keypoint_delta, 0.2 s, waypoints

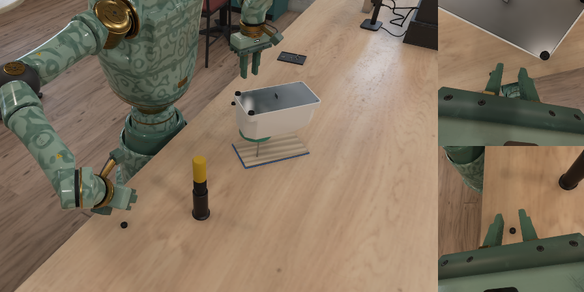R -218 688 591, 20 79 58, 95 -1 -32, 28. L 93 552 949, 0 100 0, -85 1 -52, 28. Base. Camera 786, 1 66 75, 100 -1 0

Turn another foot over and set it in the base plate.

R482556485500496506500496506 L501501500499499500499499500 B500500500
